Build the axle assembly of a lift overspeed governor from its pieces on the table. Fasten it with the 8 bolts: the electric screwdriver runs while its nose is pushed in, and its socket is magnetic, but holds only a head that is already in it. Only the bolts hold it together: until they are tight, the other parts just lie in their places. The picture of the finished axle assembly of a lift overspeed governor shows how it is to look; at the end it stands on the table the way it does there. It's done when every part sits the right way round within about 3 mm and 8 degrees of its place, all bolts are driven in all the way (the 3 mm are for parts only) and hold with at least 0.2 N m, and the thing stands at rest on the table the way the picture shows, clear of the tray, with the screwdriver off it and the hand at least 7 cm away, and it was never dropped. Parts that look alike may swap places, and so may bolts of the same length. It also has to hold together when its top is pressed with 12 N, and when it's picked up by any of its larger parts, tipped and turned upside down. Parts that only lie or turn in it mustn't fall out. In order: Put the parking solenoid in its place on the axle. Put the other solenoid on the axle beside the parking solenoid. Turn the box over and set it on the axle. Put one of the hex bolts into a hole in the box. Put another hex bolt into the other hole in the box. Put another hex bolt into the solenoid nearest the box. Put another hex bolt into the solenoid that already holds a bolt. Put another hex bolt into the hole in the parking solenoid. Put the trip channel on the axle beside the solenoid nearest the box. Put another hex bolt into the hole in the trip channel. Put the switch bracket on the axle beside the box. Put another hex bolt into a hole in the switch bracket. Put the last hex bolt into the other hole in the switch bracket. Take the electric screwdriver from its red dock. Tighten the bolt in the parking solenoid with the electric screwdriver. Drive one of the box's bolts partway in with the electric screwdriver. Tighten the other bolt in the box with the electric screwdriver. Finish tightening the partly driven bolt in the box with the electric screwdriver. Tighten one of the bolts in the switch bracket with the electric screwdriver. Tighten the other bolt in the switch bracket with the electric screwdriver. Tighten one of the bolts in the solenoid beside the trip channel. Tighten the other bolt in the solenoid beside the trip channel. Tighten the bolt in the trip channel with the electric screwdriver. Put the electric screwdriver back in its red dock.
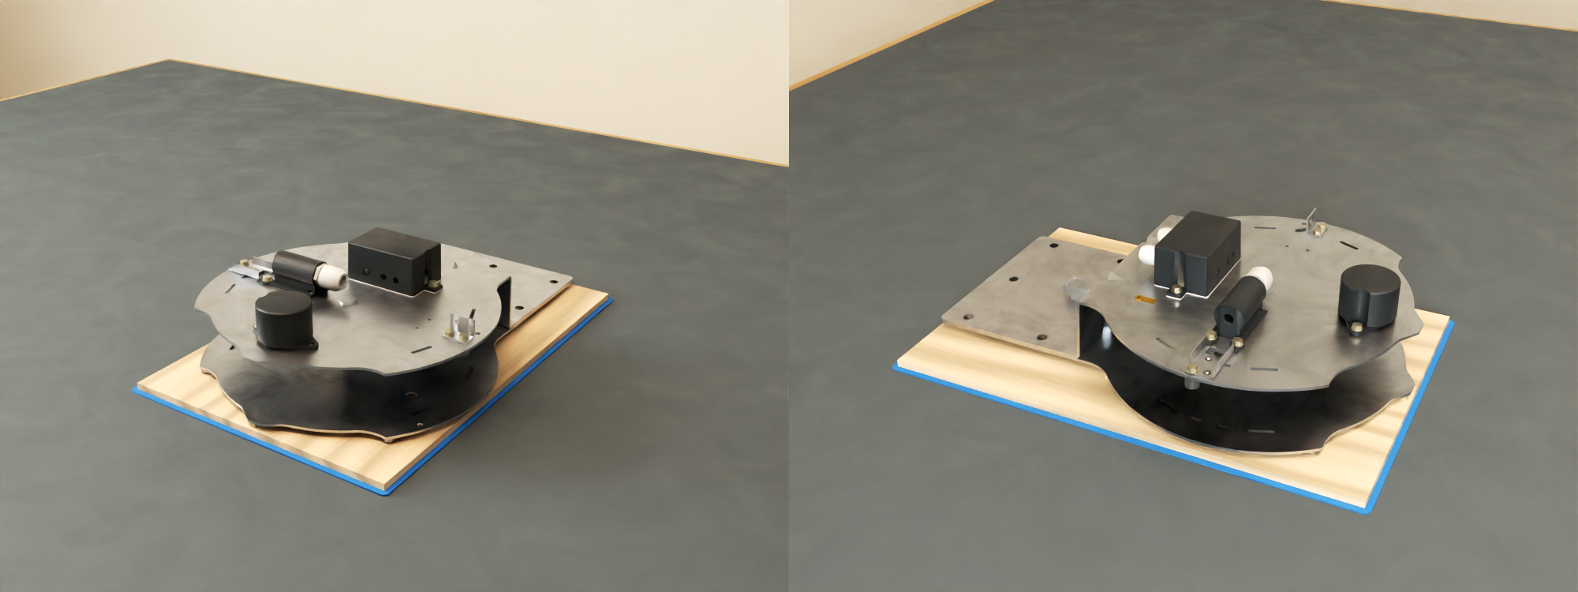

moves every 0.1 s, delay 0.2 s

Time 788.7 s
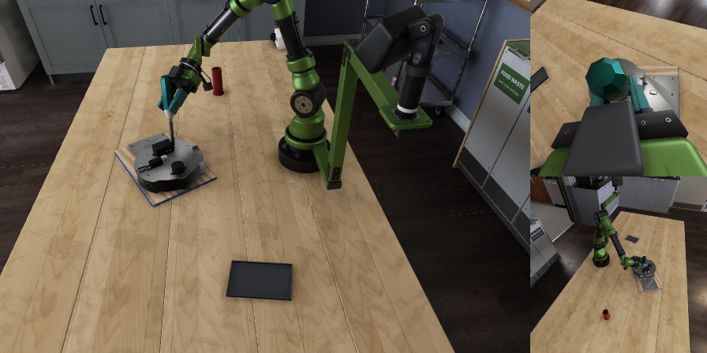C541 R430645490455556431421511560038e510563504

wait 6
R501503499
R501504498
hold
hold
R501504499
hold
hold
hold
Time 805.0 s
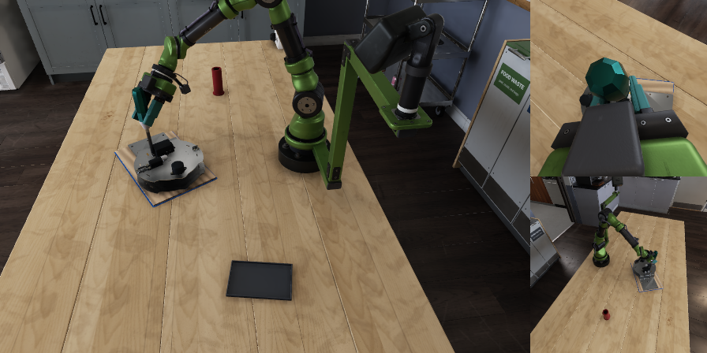C541 R416644474457571444421500561038e507563497

hold
Re499501505
hold
hold
hold
hold
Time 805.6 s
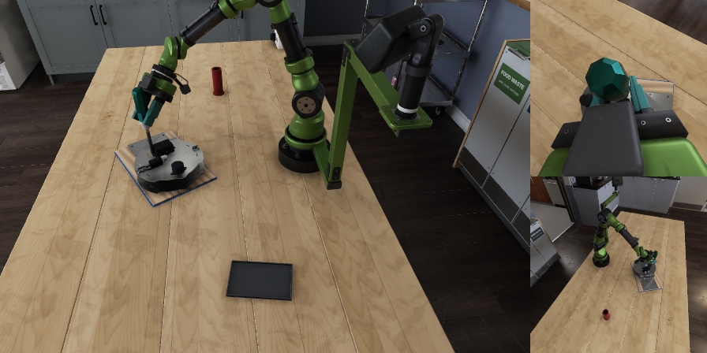C541 R416644474457571444421500561038e507563499

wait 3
R501503500
R501504500
hold
R501504500
hold
hold
R501504500
hold
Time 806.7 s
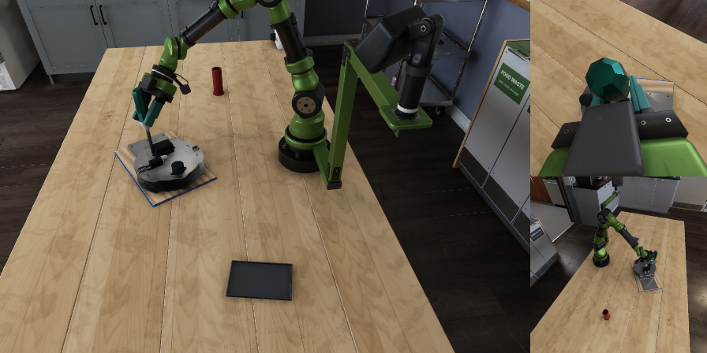C541 R416645474457571444421500561038e507564499

R501503500
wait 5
R501502500
R500501500
R500500500
hold
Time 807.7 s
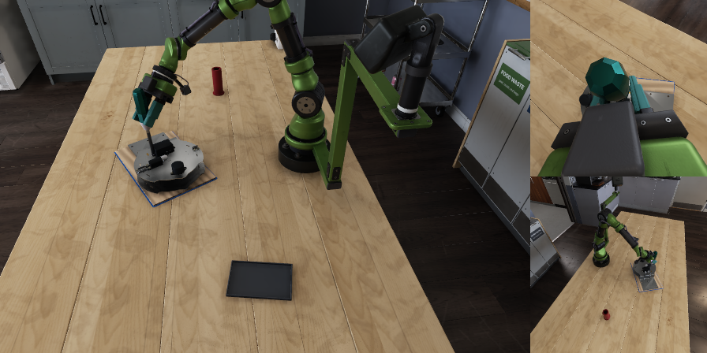C541 R416645474457571444421500561038e507564499

hold
hold
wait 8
R501501500
R502502500
hold
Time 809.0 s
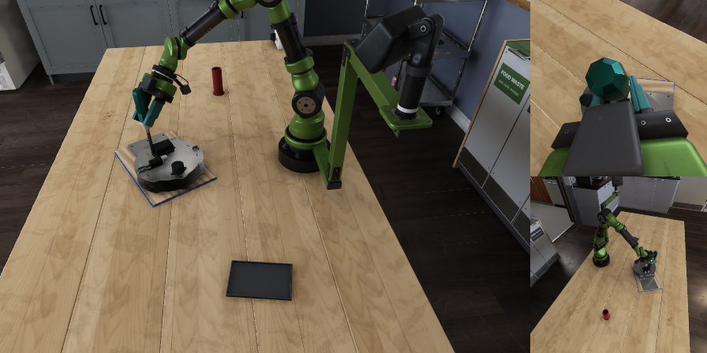C541 R416645474457571444421500561038e507563499

R501502500
R501503500
hold
hold
hold
R501503500
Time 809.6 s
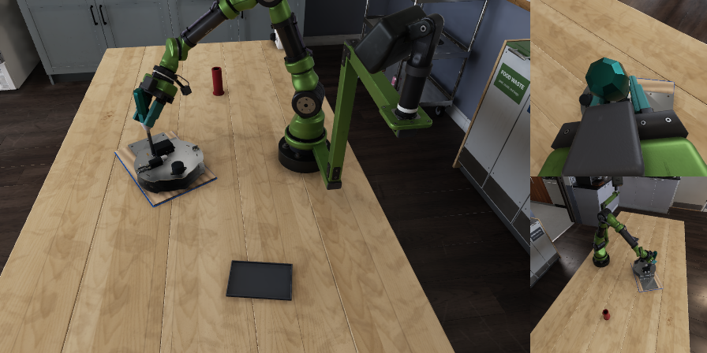C541 R416645474456570444421500561038e507563499

hold
hold
hold
hold
hold
R501502500
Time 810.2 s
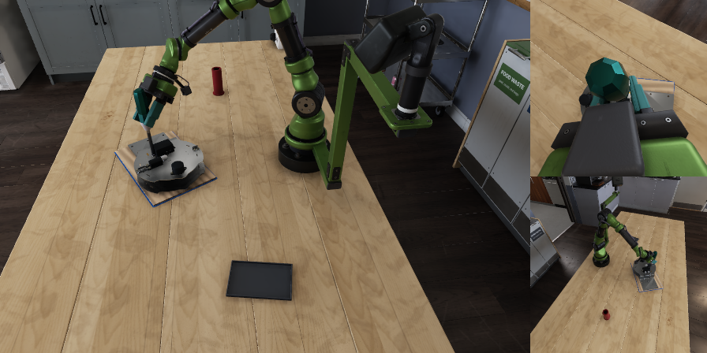C541 R416645474456570444421500561038e507563499

R501500500
hold
R500500500
hold
hold
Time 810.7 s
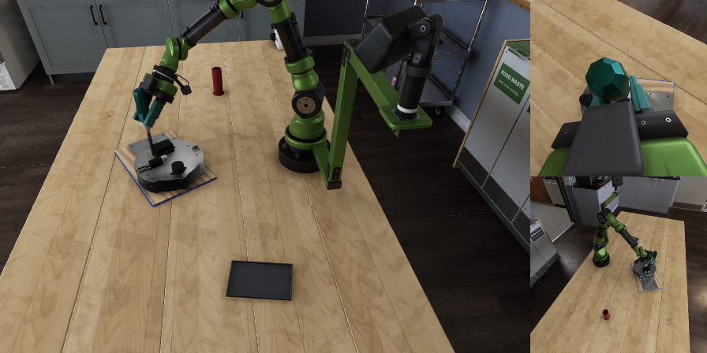C541 R416645474456570444421500561038e507563499

hold
hold
Re500500506
hold
hold
hold
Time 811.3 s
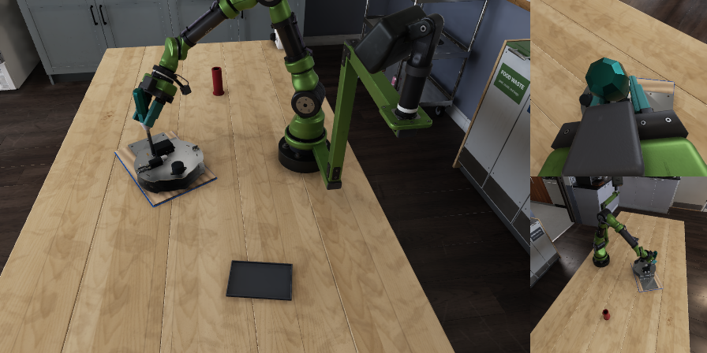C541 R416645474457571444421500561038e507564500

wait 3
R501501500
R501502500
R500503500
R500504500
R500504500
R501505500
R501505500
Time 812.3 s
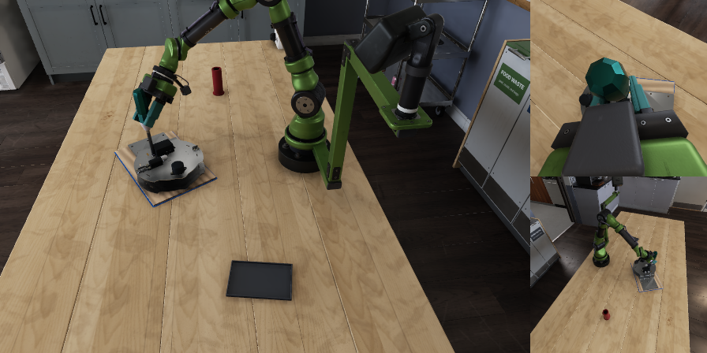C541 R416645474457571444421500561038e507564500

hold
R500505500
hold
hold
R501505500
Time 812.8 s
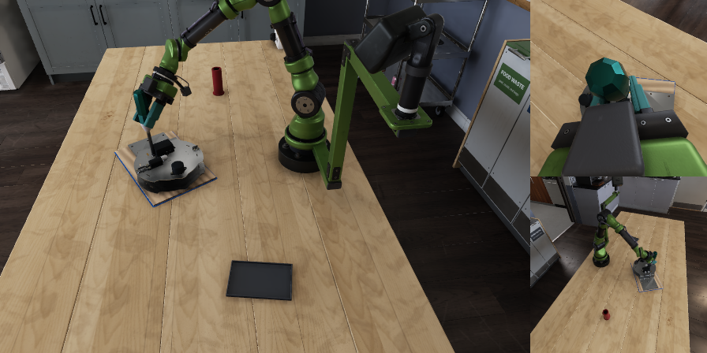C541 R416646474457571444421500561038e506564500

hold
hold
R500505500
hold
hold
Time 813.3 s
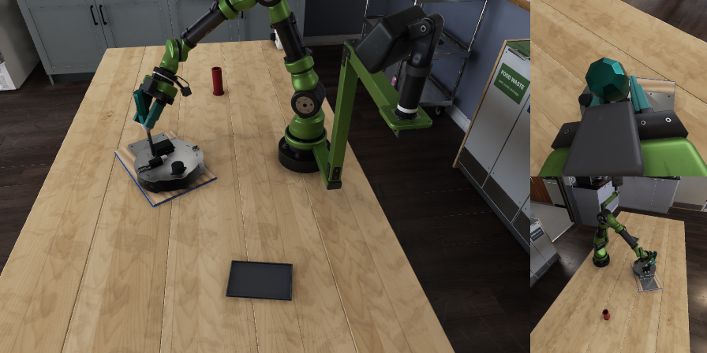C541 R416646474457571444421500561038e506564501

R501505500
hold
hold
hold
hold
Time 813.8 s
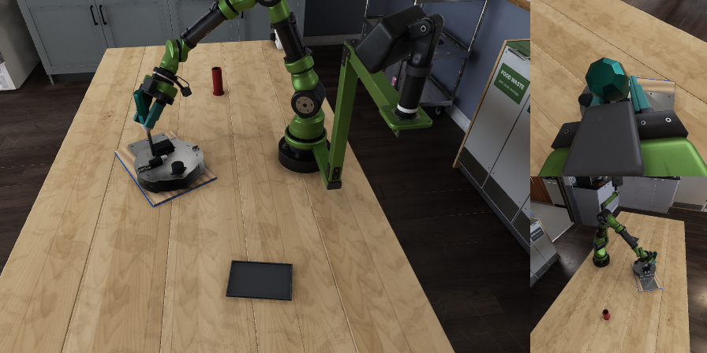C541 R416646474457570444421500561038e506564501

hold
hold
hold
hold
hold
